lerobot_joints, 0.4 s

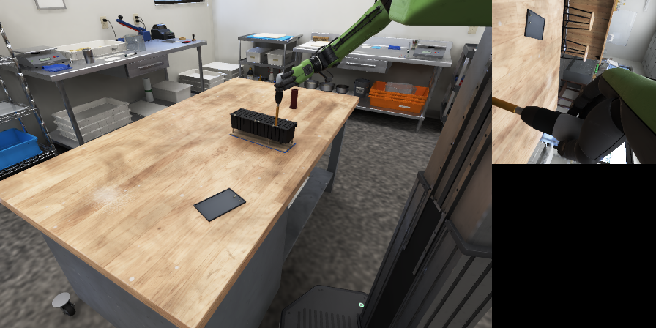R joints -37 64 65 53 -22, 345 -540 286, 86 -20 -46, 22 97 0, 25, tips 17 26 124, 23 68 125, 6 65 125, -10 43 56. Torso joints 942. Base. Camera 275 539 606, 16 -83 -54, -98 -19 0
{"j1.pos": -37.4, "j2.pos": 64.1, "j3.pos": 65.3, "j4.pos": 53.1, "j5.pos": -22.1, "grip.pos": 26, "thumb_x.pos": 17.2, "thumb_y.pos": 26.3, "thumb_z.pos": 124.1, "index_x.pos": 22.6, "index_y.pos": 68.5, "index_z.pos": 125.4, "middle_x.pos": 5.6, "middle_y.pos": 64.8, "middle_z.pos": 125.3, "ring_x.pos": -9.8, "ring_y.pos": 42.8, "ring_z.pos": 56.1, "t1.pos": 942.1, "forward.pos": 0.0, "left.pos": 0.0, "turn_left.pos": 0.0}

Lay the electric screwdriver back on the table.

{"j1.pos": -38.5, "j2.pos": 66.6, "j3.pos": 64.7, "j4.pos": 56.7, "j5.pos": -21.3, "grip.pos": 11, "thumb_x.pos": 19.2, "thumb_y.pos": 61.3, "thumb_z.pos": 110.1, "index_x.pos": 21.6, "index_y.pos": 48.4, "index_z.pos": 119.3, "middle_x.pos": 5.3, "middle_y.pos": 50.5, "middle_z.pos": 119.0, "ring_x.pos": -9.8, "ring_y.pos": 42.7, "ring_z.pos": 56.1, "t1.pos": 942.1, "forward.pos": 0.0, "left.pos": 0.0, "turn_left.pos": 0.0}
